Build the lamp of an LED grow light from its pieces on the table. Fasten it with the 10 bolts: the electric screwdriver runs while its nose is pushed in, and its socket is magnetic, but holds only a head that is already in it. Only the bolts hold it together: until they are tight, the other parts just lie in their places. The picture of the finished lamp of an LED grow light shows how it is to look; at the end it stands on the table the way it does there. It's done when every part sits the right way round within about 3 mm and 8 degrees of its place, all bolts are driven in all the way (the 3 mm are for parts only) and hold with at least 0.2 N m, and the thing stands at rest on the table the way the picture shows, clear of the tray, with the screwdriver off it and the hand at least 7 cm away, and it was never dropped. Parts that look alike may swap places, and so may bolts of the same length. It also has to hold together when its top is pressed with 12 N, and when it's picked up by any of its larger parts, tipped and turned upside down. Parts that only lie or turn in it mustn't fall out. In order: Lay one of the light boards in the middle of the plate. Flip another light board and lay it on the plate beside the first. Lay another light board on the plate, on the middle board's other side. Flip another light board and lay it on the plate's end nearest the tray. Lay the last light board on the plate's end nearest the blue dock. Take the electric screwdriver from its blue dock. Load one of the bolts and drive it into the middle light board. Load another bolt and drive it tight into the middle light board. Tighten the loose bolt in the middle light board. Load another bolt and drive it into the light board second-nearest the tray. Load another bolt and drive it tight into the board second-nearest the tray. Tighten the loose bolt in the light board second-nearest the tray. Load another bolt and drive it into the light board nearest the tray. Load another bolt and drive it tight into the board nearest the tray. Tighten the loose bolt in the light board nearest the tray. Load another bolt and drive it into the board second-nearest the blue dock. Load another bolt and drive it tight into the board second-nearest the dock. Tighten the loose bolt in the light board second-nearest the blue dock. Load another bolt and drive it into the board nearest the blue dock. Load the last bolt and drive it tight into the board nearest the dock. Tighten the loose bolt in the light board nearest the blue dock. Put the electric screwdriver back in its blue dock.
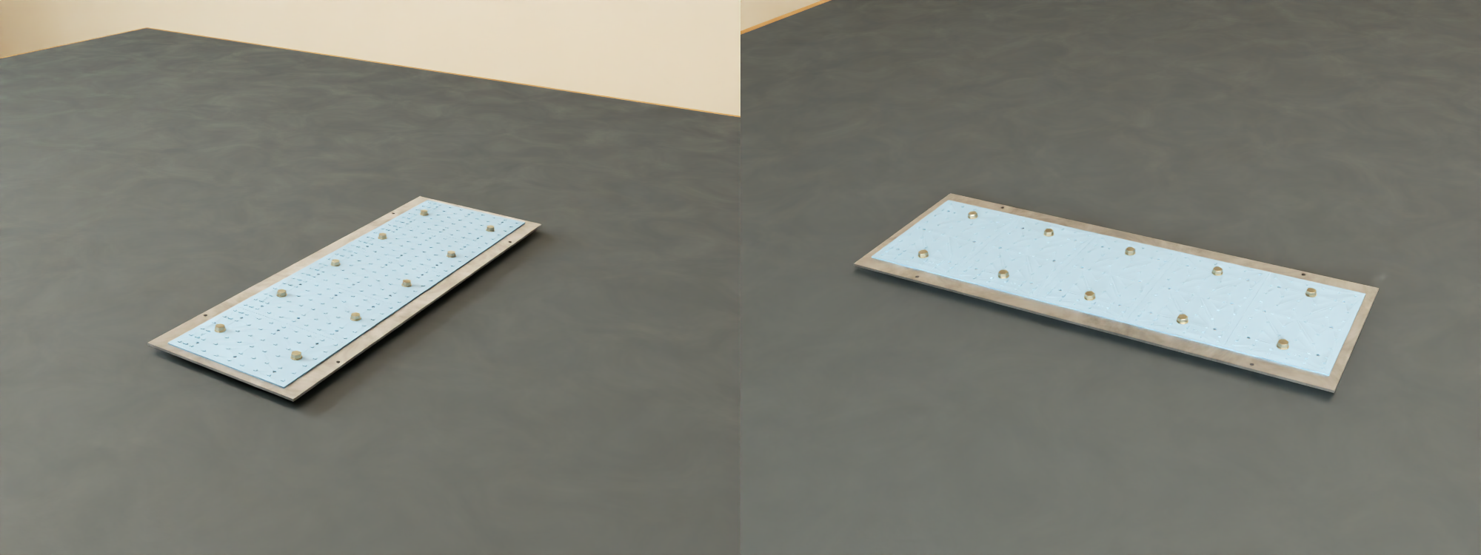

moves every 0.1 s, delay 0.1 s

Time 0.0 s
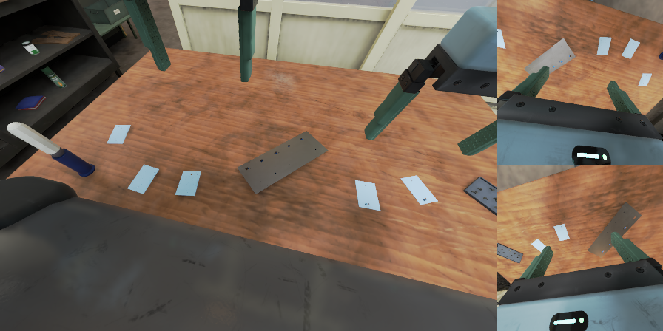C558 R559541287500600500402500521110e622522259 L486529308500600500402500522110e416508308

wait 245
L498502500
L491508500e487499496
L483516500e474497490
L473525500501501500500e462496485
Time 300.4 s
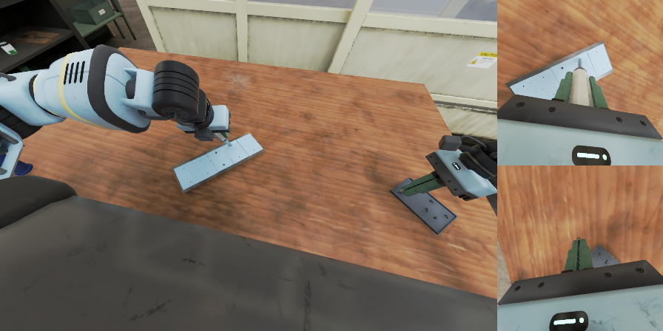C558 R601602296457590493509512599002e640548224 L480589331516588544599486492030e394543303

R447498514500496515500 L499498496
R447499514500496515500 L500493498
R447501514501496516500 L499486499
R447503514501497516500 L501480496498500501500e502486502
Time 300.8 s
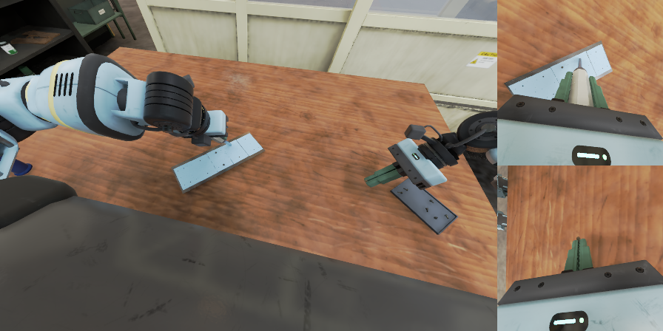C558 R581601301440579489500514599002e637552232 L479587330517587546599485492030e393543302

R448504515501497515500 L505474493495500502500
R448504515502497515500 L511470490493500503500
R447504515502498515500 L516470486490500504500
R446501515502498515500e480520524 L519470484489500504500
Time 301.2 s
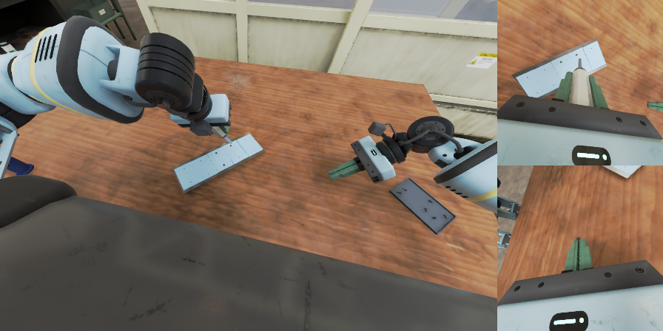C558 R558604307424564487493511599002e630561243 L482577327514591538599488493030e397537305

R447500514502498514500 L522473484488500504500e532480513
R447500513502498514500 L524476484488500505500
R447500512502498515500 L526477484488500505500
R446503510501498515500 L526483484487500504500
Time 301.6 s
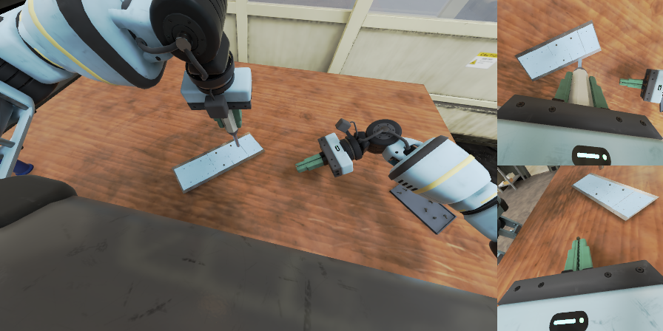C558 R534604313413546485487507599002e620569253 L492566320507597521600494494030e410529311

R447502510502499514500 L525487486488500504500e533489506
R451501507502499512500 L521495489489500504500e527487503
R459500502502500510500e476519509 L514505494491500503500e517490501
R469500499501500507500 L508510498494500502500
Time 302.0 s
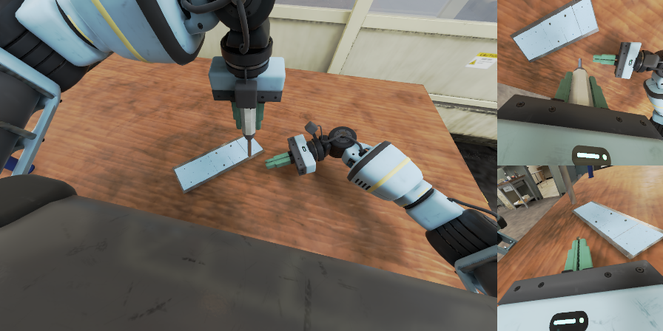C558 R512605317405528484484501599002e605580260 L502562315501600504600499495030e425524314

R479500497 L503511499
R487496499 L501505500
L499504500
hold
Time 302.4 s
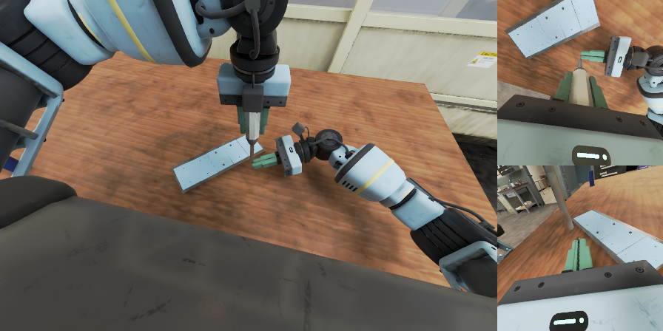C558 R504603316404524484484500599002e600583261 L503565314500600500600500495030e427523314

hold
hold
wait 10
R499497498
R498491496
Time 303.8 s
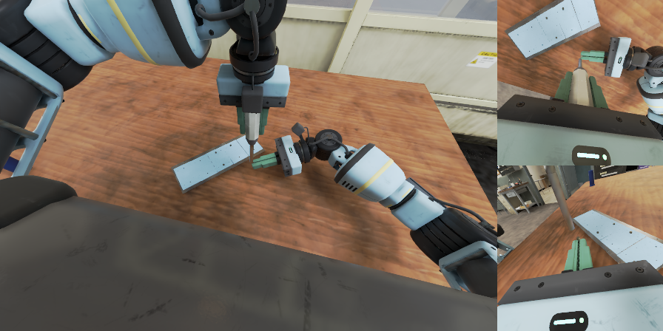C558 R504603315404524484484500599002e600583261 L503565314500600500600500495030e427523314

R498489495
R499492497
hold
R500499500
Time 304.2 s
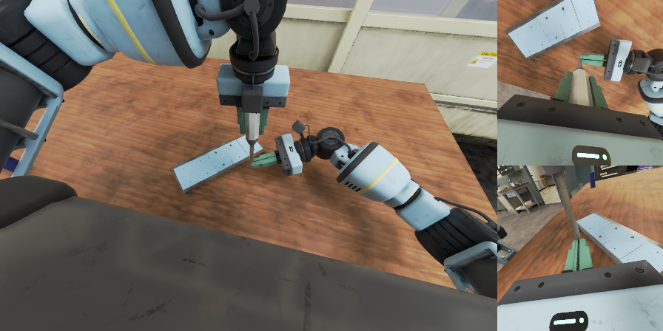C558 R503600314404524484484500599002e601582261 L503565314500600500600500495030e427523314

hold
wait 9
R500498500
R500493500
R500490500
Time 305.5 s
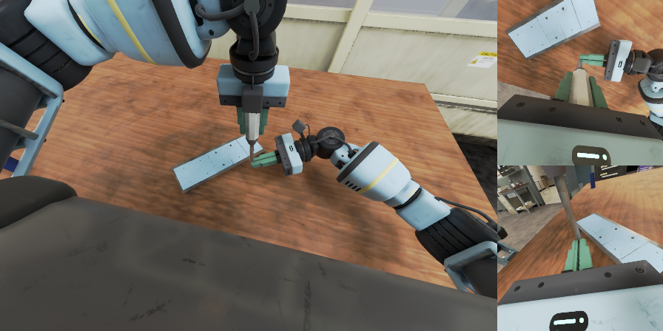C558 R503599314404525484484501599002e602581261 L503565314500600500600500495030e427523314

R500491500
hold
hold
hold
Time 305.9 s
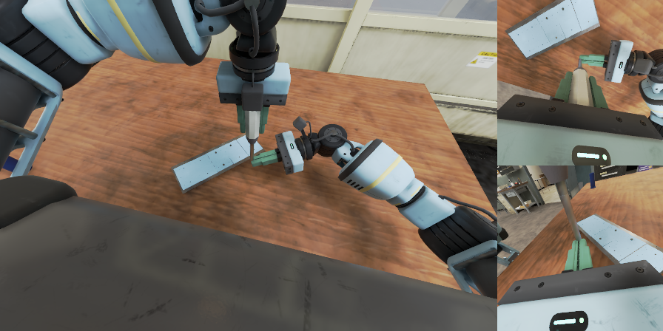C558 R503597314405525484484500599001e602580261 L503564314500600500600500495030e427523314

hold
hold
hold
hold
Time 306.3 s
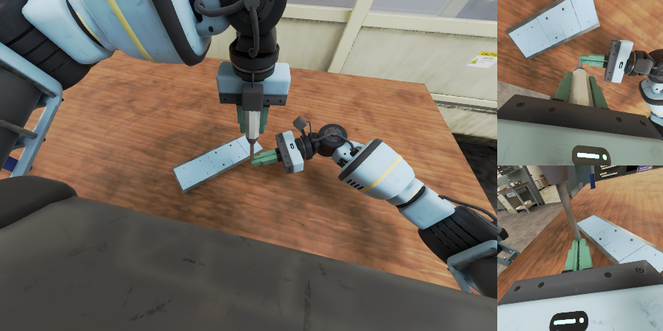C558 R503597314404525484484500599002e602580261 L503564314500600500600500495030e427523314

hold
hold
R500498500
hold
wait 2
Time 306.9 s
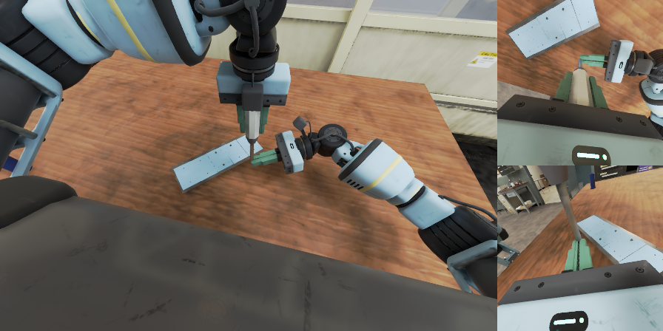C558 R503597314404525484484500599002e602580261 L503564314500600500600500495030e427523314

hold
hold
hold
hold
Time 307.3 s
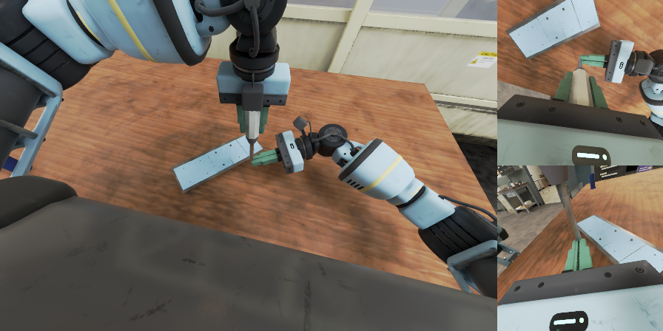C558 R503597314404525484484500599001e602580261 L503564314500600500600500495030e427523314

hold
hold
hold
R500499500500500501515
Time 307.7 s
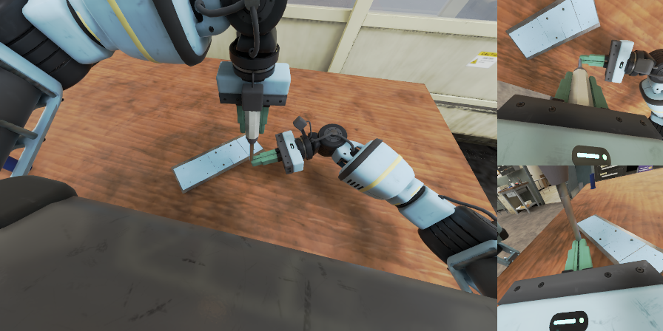C558 R503597314404525484484500599001e602580261 L503564314500600500600500495030e427523314

R500499500500500501514
hold
hold
hold
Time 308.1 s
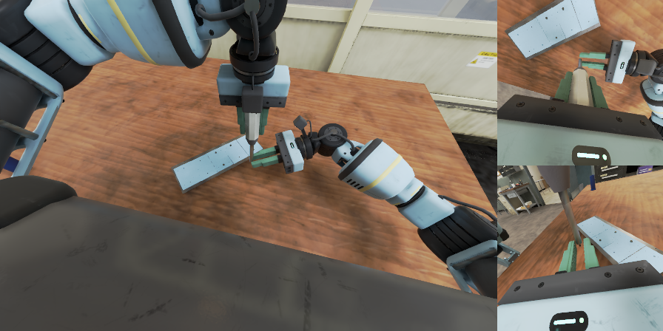C558 R503596314404524484484500599015e602581261 L503565314500600500600500495030e427523314

R507505501 L500495499
R516509502500500499500 L500490500
R530513501501500495500 L498490504
R541513499502500490500 L495493509
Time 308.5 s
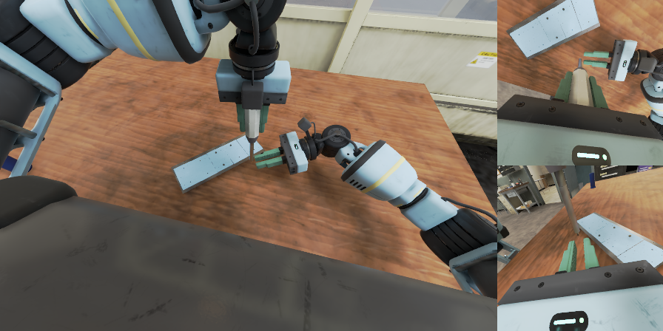C558 R510600315405527484484500599015e605580259 L503562315500600500600500495030e427522314

R548510495503500488500 L491501514
R552505490503499486500 L488509518
R554503489503499486500 L487515520
R555502489503499486494 L487518521
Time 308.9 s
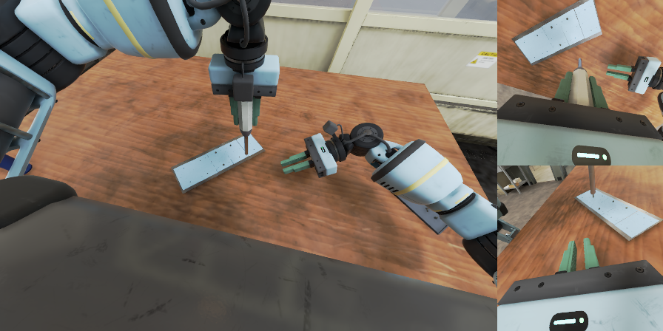C558 R530603312411544486483499599015e615575255 L499565321500600500600500495030e424524314

R553501488503499486500 L489520519
R552499486503499486500 L490520518
R552497485503499486500 L493518513
R552496485503499485500 L495515509
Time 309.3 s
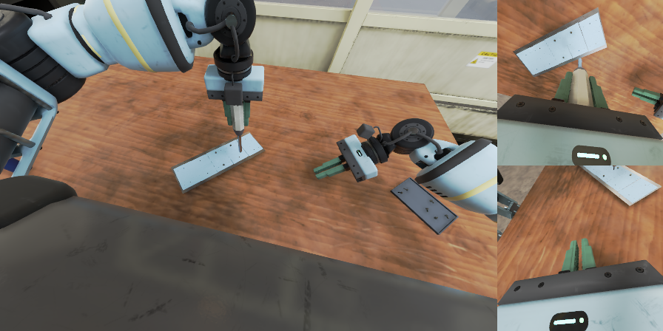C558 R553603307422562487482497598008e627566245 L494574329500600500600500495030e420529313

R553496485503499485500 L497513505
R553497485502499486500 L498510502
R553497485503499486500e515478476 L499508500
R553497484503499485500 L500505500
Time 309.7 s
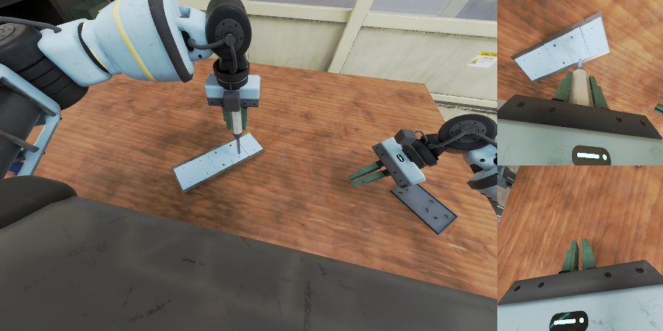C558 R576601300438578490481497598008e635557235 L493579331500600500600500495030e418532313

R554497483503498485500 L500502500
R555499483502498485500
R554500483502499485500
R553500483503499485500
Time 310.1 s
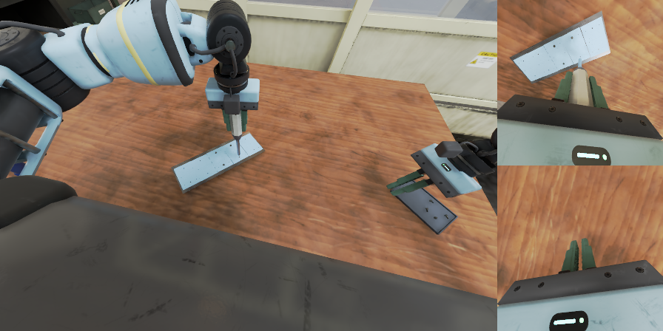C558 R600600293457590493478497597008e640549224 L493581331500600500600500495030e418533313

R553501483503499484500
R553504482502499483500
R552508483502499483500
R551512485503498483500
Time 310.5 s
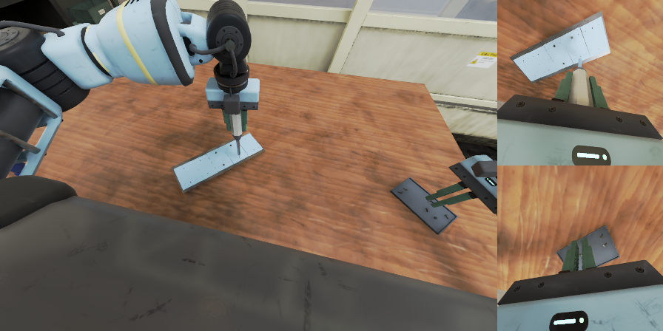C558 R626602285483598497476499597008e643544210 L493581331500600500600500495030e418533313

R539518489503498485500
R524523493502499488500
R510522497501500493500
R503516499500500497500
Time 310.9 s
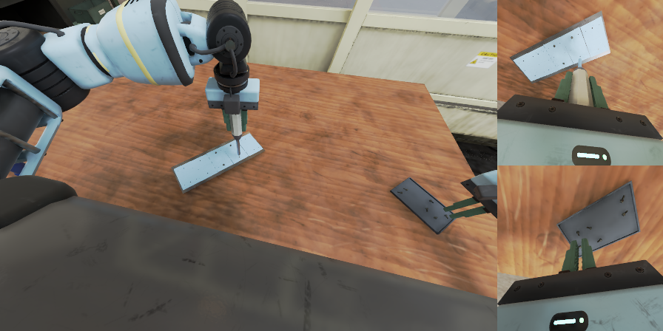C558 R638611282500600500474500597008e643544206 L493581331500600500600500495030e418533313

R500508500
hold
hold
hold
hold
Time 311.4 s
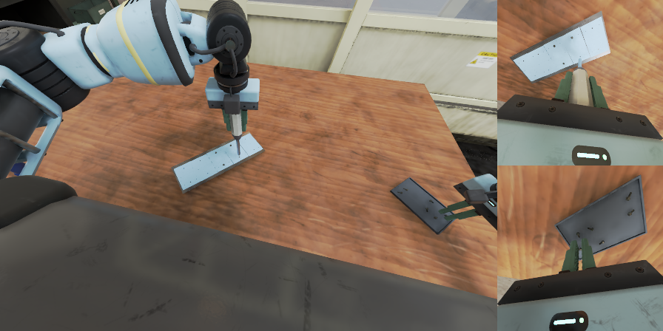C558 R638613282501600500474501597008e643544206 L493581331500600500600500495030e418533313

hold
hold
hold
hold
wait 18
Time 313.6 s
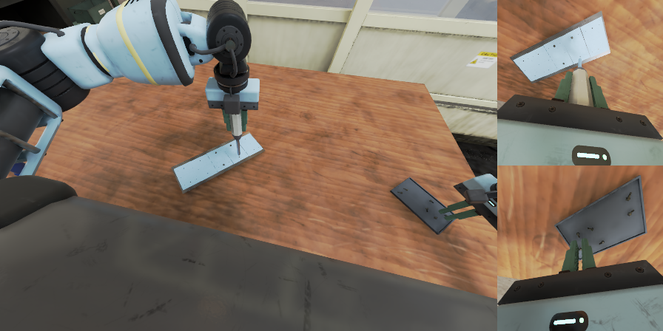C558 R638613282501600500474501597008e643544206 L493581331500600500600500495030e418533313

hold
hold
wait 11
R500503499
R499508499
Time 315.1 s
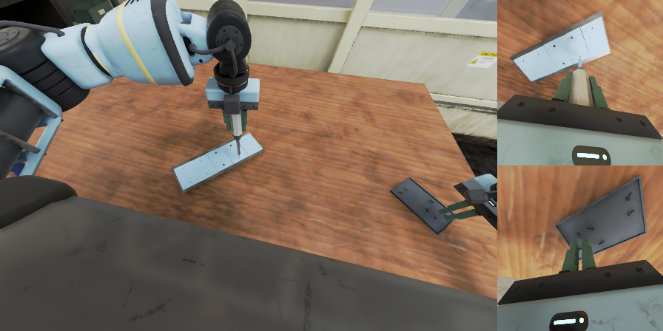C558 R638613282501600500474501597008e643544206 L493581331500600500600500495030e418533313

R499511499
R500510500
R500507500
R500504500
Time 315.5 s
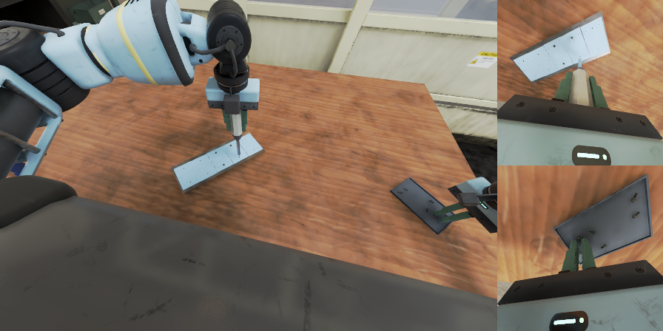C558 R638617281500600499474501597008e643545207 L493581331500600500600500495030e418533313

R500502500
R500501500
hold
hold
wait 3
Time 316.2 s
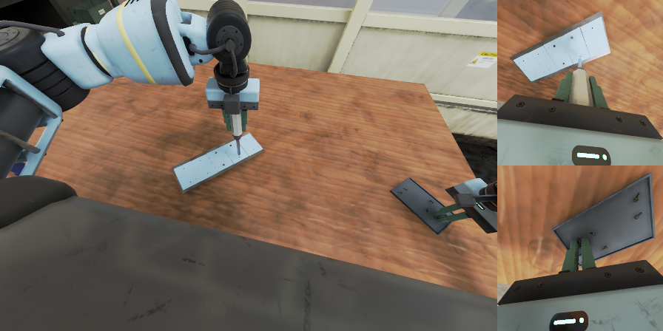C558 R638618282501600500474501597008e643546207 L493581331500600500600500495030e418533313

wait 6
R500501500500500500492
hold
hold
hold
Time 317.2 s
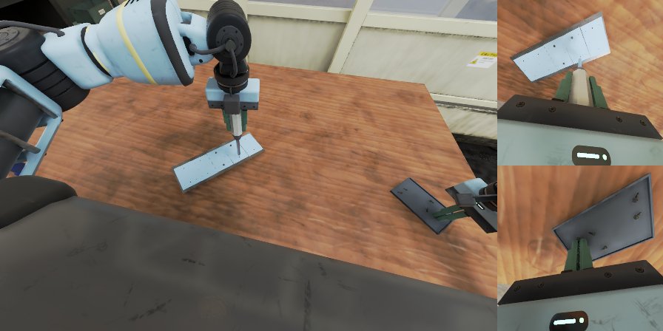C558 R638618282501600500474500597002e643546207 L493581331500600500600500495030e418533313

hold
R500499500
R500497499
R500494499
R501491499
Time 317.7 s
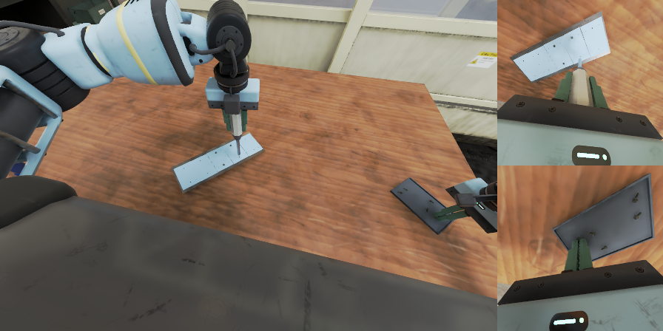C558 R637617281501600499474501597002e643545207 L493581331500600500600500495030e418533313

R501493500
hold
hold
hold
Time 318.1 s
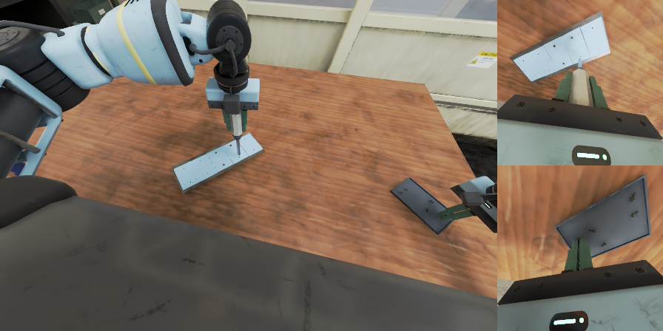C558 R638615281501600500474501597002e643545206 L493581331500600500600500495030e418533313

hold
hold
hold
hold
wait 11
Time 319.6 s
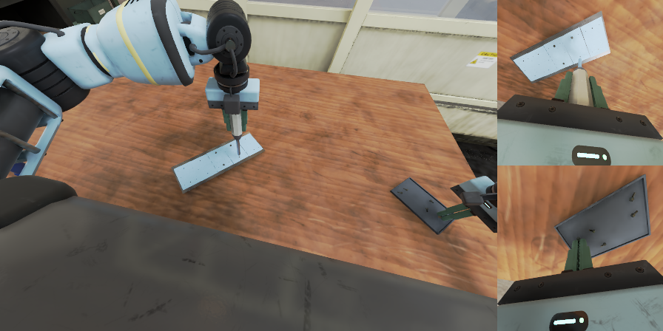C558 R638615281501600500474501597002e643545206 L493581331500600500600500495030e418533313

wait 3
L500500500
L500504501
L500508503
L500506503
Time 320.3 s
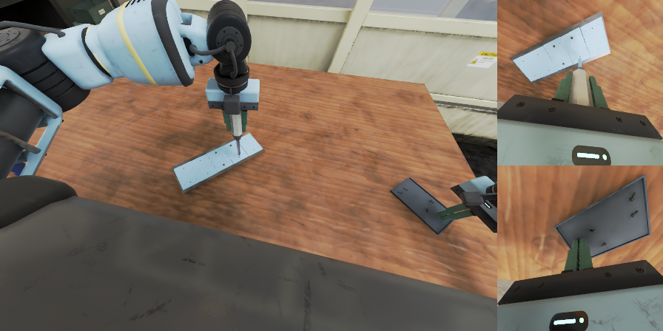C558 R638615281501600500474501597002e643545206 L493581332500600500600500495030e418533313

L500502501
hold
hold
hold
hold
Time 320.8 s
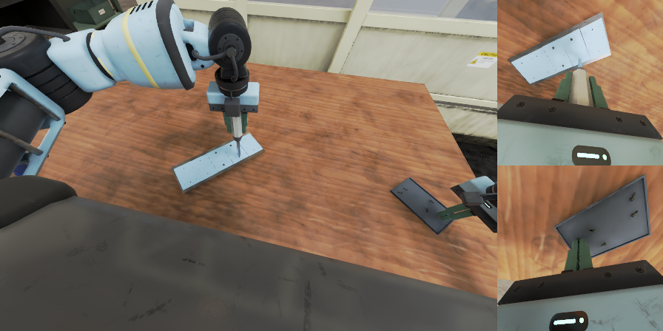C558 R638615281501600500474501597002e643545206 L493583332500600500600500495030e418534313

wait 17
L500500500
L500502500
L500504500
hold
hold
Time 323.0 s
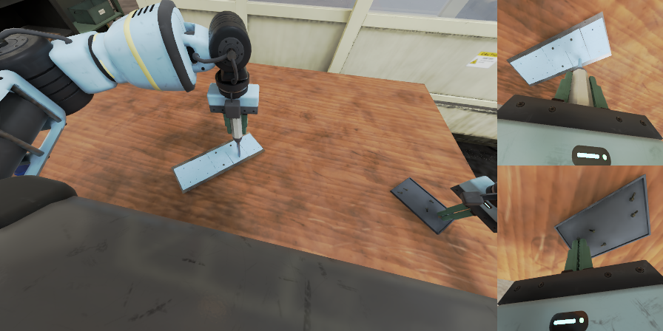C558 R638615281501600500474501597002e643545206 L493585332500600500600500495030e418535313

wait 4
L500500500
L499501499
hold
hold
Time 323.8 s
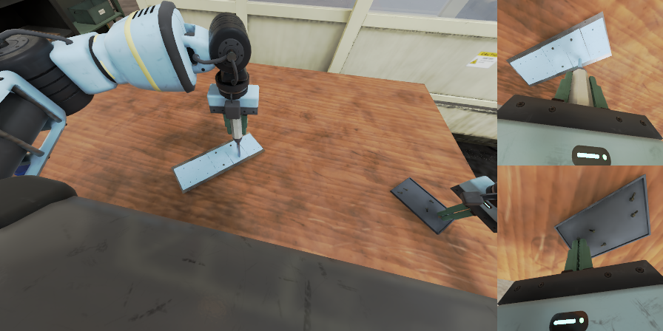C558 R638615281501600500474501597002e643545206 L493585332500600500600500495030e418535313

hold
hold
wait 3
L500503500
L500507500
